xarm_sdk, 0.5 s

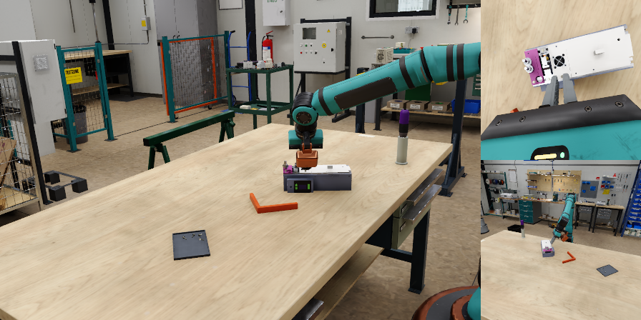R 689 -114 873, 16 -42 -89, -93 -37 1, 10. Base. Camera 182 1325 1361, 45 -84 -30, -89 -45 -5
arm.set_servo_cartesian([689.3, -113.7, 873.3, 179.6, -26.6, -67.8])
arm.set_gripper_position(77)
base.move(0.0, 0.0, 0.0)

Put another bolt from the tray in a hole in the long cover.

arm.set_servo_cartesian([689.2, -113.3, 878.6, 179.6, -26.7, -67.9])
base.move(0.0, 0.2, 0.0)
